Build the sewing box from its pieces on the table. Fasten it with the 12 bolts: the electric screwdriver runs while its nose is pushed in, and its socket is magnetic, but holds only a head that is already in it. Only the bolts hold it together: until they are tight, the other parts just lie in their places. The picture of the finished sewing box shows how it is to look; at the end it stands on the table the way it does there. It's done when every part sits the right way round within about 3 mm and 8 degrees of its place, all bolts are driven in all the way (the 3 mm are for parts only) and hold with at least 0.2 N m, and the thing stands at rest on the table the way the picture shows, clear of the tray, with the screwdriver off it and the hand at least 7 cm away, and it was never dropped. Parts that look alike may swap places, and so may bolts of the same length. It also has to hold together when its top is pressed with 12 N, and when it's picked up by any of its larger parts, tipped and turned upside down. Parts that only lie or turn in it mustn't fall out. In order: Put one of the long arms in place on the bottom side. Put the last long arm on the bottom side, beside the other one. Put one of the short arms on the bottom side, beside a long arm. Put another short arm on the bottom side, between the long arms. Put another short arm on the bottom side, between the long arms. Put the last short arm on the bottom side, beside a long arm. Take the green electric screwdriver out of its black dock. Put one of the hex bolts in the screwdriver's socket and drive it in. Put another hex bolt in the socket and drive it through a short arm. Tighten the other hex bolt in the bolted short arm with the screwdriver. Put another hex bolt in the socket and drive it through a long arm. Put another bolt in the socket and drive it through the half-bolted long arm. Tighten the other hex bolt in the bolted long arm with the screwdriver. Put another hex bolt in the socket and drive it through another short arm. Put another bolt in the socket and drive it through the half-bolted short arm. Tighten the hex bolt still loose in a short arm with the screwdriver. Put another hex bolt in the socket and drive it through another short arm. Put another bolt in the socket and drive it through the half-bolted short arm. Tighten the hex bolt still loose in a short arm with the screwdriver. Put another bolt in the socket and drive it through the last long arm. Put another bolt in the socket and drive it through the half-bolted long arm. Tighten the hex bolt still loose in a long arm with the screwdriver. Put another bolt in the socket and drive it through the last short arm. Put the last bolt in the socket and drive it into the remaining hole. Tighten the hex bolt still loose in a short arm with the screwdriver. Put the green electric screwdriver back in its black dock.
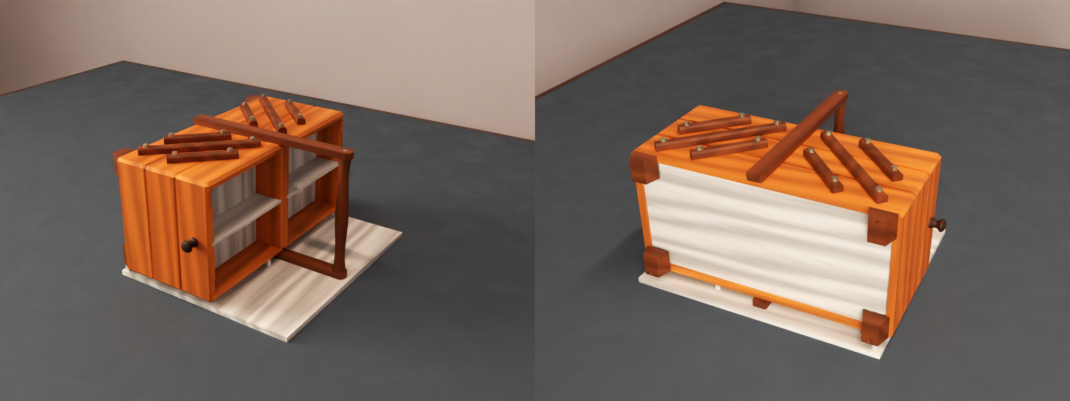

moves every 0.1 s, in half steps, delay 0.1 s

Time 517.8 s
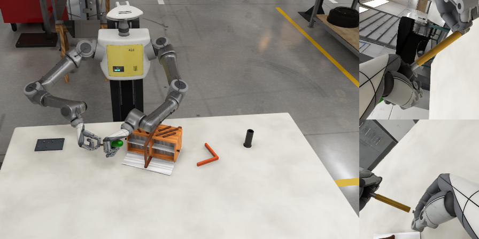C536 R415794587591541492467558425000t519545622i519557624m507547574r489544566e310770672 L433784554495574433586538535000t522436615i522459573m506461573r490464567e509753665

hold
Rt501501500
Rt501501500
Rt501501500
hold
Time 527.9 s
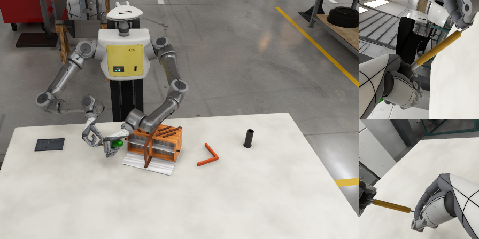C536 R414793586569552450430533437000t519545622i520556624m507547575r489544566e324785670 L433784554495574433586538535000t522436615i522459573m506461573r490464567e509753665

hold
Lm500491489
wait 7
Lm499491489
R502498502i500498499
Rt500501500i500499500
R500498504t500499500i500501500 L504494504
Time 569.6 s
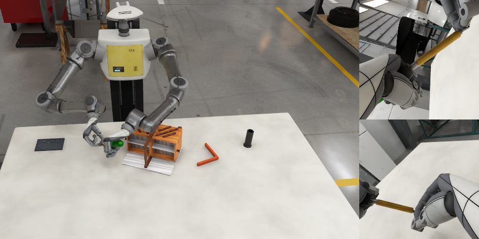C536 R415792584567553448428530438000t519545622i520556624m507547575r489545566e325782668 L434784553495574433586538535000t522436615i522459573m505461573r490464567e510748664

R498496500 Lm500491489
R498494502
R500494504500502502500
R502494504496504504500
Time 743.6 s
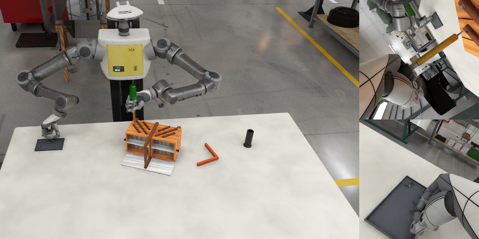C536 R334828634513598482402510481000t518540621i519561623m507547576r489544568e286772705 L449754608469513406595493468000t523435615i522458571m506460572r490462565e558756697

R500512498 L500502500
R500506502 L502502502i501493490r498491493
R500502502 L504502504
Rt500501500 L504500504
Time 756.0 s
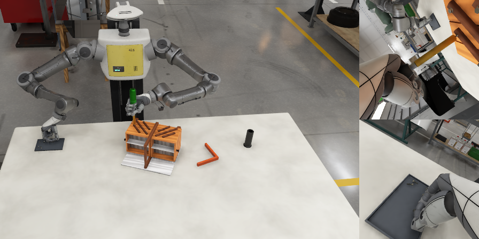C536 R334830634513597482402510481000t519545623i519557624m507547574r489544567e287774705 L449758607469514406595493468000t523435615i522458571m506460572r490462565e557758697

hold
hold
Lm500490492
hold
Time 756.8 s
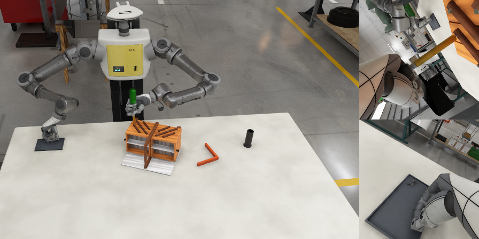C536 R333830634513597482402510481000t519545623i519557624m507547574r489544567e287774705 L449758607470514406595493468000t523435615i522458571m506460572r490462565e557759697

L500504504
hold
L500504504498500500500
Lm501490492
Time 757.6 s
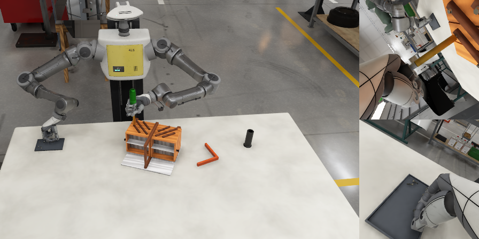C536 R334830634513597482402510481000t519545623i519557624m507547574r489544567e287774705 L449759607470514406595493468000t523435615i522458571m506460572r489462565e557759697

Lr499491493
hold
hold
Li501493490
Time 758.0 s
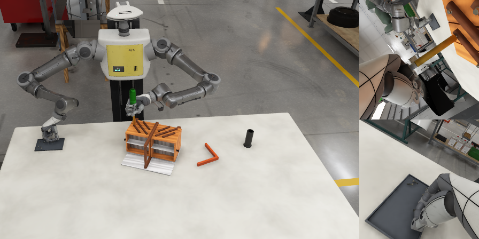C536 R334830634513597482402510481000t519545623i519557624m507547574r489544567e287774705 L449759607470514406595493468000t523435615i522458571m506460572r489462565e557759697

Lm500490492r500491493
L500504504
hold
L500506502
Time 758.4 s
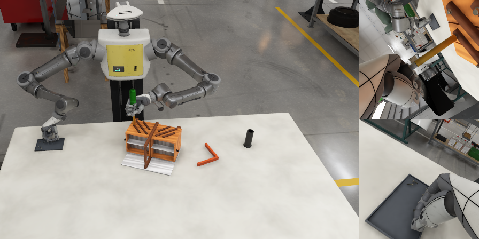C536 R334830634513597482402510481000t519545623i519557624m507547574r489544567e287774705 L449759607470514406595493468000t523435615i522458571m506460572r490462565e557759697

hold
hold
hold
hold
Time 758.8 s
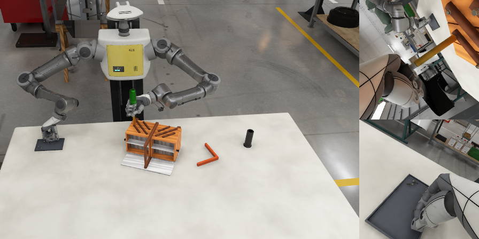C536 R334830634513597482402510481000t519545623i519557624m507547574r489544567e287774705 L449759607470514406595493468000t523435615i522458571m506460572r490462565e557759697

hold
hold
hold
hold
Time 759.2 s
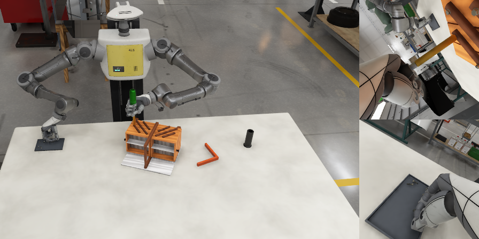C536 R334830634513597482402510481000t519545623i519557624m507547574r489544567e287774705 L449759607470514406595493468000t523435615i522458571m506460572r490462565e557759697

L500504504
hold
Lr499491492
hold
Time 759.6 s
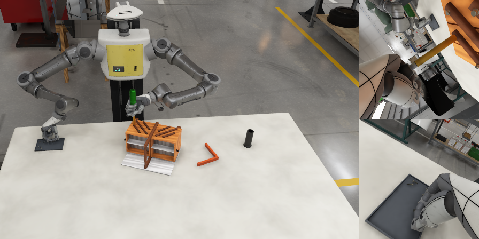C536 R334830634513597482402510481000t519545623i519557624m507547574r489544567e287774705 L449759607470514406595493468000t523435615i522458571m506460572r490462565e557759697

hold
Lm499490493
L498504502
Lr498491493
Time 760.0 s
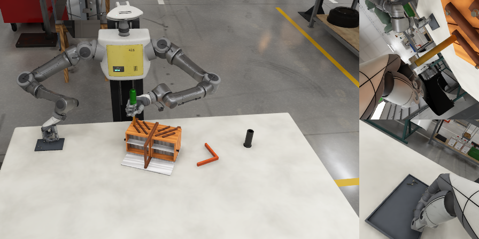C536 R334830634513597482402510481000t519545623i519557624m507547574r489544567e287774705 L449759607470514406595493469000t523435615i522458571m505460572r490462565e557759697

L500504504
Lm500490493
hold
L500504502
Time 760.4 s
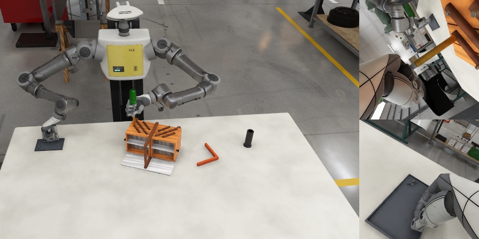C536 R334830634513597482402510481000t519545623i519557624m507547574r489544567e287774705 L449759607470514406595493468000t523435615i522458571m505460572r489462565e557759697

hold
Lr500491493
Lm501490493
hold
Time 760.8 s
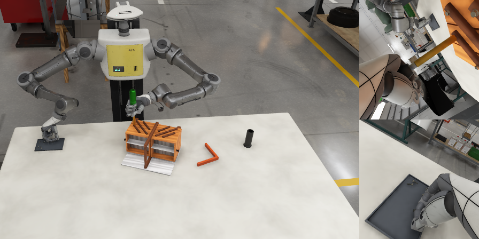C536 R334830634513597482402510481000t519545623i519557624m507547574r489544567e287774705 L449760607470514406595493468000t523435615i522458571m505460572r490462565e557759697

hold
hold
hold
hold
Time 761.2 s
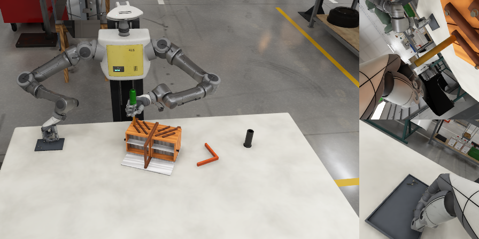C536 R334830634513597482402510481000t519545623i519557624m507547574r489544567e287774705 L449760607470514406595493468000t523435615i522458571m506460572r490462565e557759697

L500500504
L500496502
L498490502
L498486502
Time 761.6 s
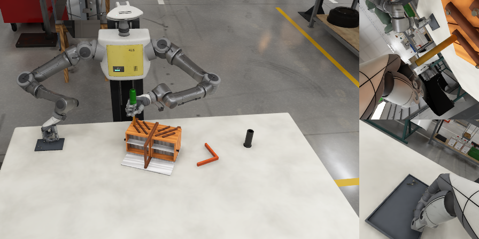C536 R334830634513597482402510481000t519545623i519557624m507547574r489544567e287774705 L449759607470514406595493468000t523435615i522458571m506460572r490462565e557758697

L498480502
L502474498
L511482485
L522490467m499490492r498491493
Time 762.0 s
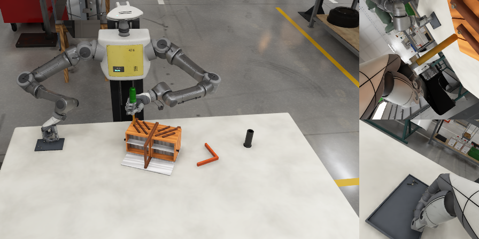C536 R333830634513597482402510481000t519545623i519557624m507547574r489544567e287774705 L450755605470513406595493468000t523435615i522458571m506460572r490462565e556758696

L531496452
L531498450
L522504467
L511508489
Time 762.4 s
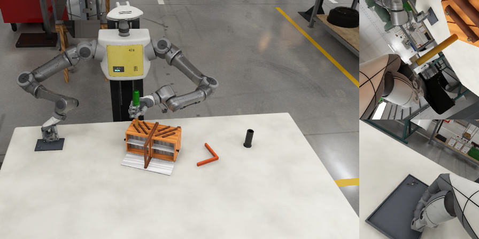C536 R334830633513597482402510481000t519545623i519557624m507547574r489544567e287774706 L456755596469513406594493468000t523435615i522458571m505460572r489462565e553766696

L504508500
L502504500m500490492
L500504500
L500504500
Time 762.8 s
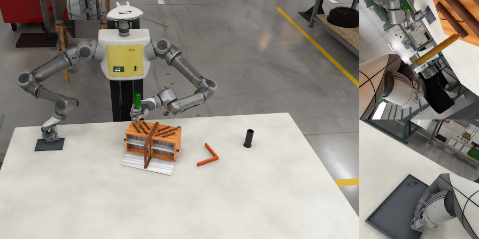C536 R334830634513597482402510481000t519545623i519557624m507547574r489544567e287774706 L456757595469513406595493468000t523435615i522458571m506460572r489462565e552768696

L502504500r500491493
hold
L502504504
hold
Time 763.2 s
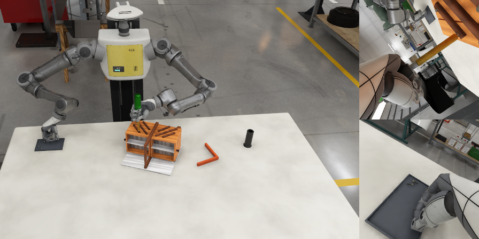C536 R333830634513597482402510481000t519545623i519557624m507547574r489544567e287774705 L456758595470513406595493469000t523435615i522458571m506460572r490462565e552768696

L498504504m501490492
hold
L500504502
hold
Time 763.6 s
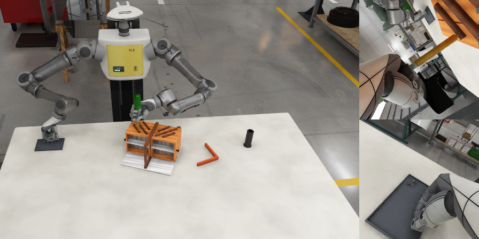C536 R334830634513597482402510481000t519545623i519557624m507547574r489544567e287774705 L456758595470514406595493469000t523435615i522458571m506460572r490462565e552768696

hold
L502504502
L500506502i500492490m500490492
L500506504
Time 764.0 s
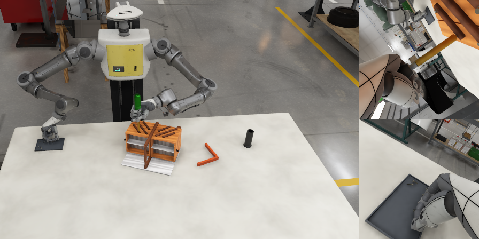C536 R334830634513597482402510481000t519545623i519557624m507547574r489544567e287774705 L456759595470514406595493468000t523435615i522458571m506460572r490462565e552768696

L500504504r499491493
L500506502
hold
hold
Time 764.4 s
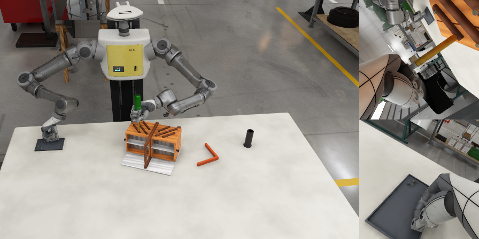C536 R334830634513597482402510481000t519545623i519557624m507547574r489544567e287774705 L456759595470514406595493468000t523435615i521458571m506460572r490462565e552769696

L500504504
hold
hold
Lr498491493
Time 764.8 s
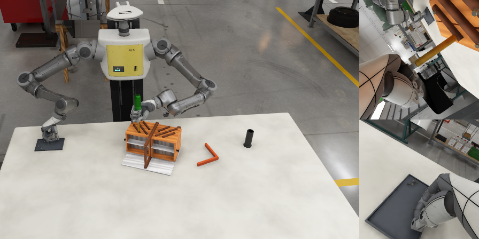C536 R334830634513597482402510481000t519545623i519557624m507547574r489544567e287774705 L456759595470514406595493468000t523435615i521458571m506460572r490462565e552769696

Li501493490m500490492
hold
L500504504
hold
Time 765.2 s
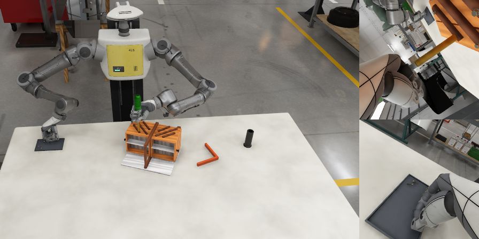C536 R334830634513597482402510481000t519545623i519557624m507547574r489544567e287774705 L456759595470514406595493469000t523435615i522458571m506460572r489462565e552769696

Lr499491493
hold
hold
L498506504m500490493r500491494
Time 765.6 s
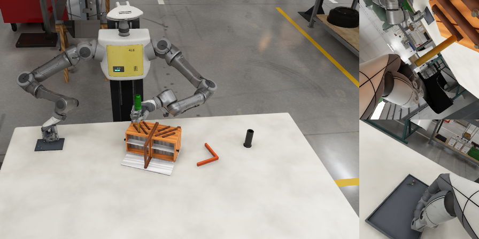C536 R334830634513597482402510481000t519545623i519557624m507547574r489544567e287774705 L456759595470514406595493469000t523435615i522458571m506460572r489462565e552769696

hold
hold
L500504502
hold
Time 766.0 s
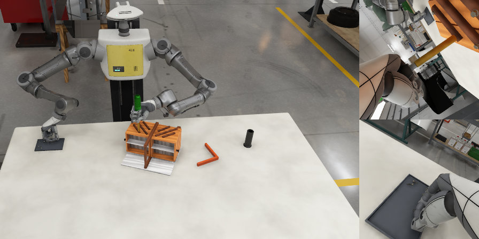C536 R334830634513597482402510481000t519545623i519557624m507547574r489544567e287774705 L456759595470514406595493468000t523435615i522458571m506460572r490462565e552769696

hold
hold
Li501492490
Lr499491493
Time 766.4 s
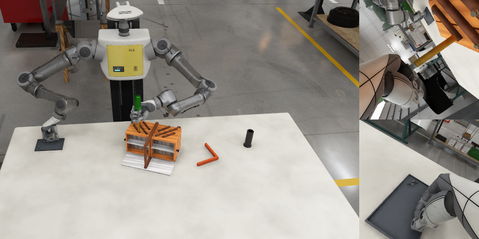C536 R334830634513597482402510481000t519545623i519557624m507547574r489544567e287774705 L456759595470514406595493468000t523435615i522458571m506460572r490462565e552769696

Rt500503499
Rt500503499
Rt500503499
Rt500503499
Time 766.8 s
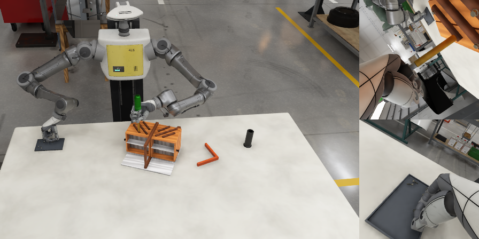C536 R334830634513597482402510481000t519545623i519557624m507547574r489544567e287774705 L456759595470514406595493468000t523435615i522458571m506460572r490462565e552769696

Rt500503499
R500498502t500503499
R504492500t500503499
R508484497498498498500
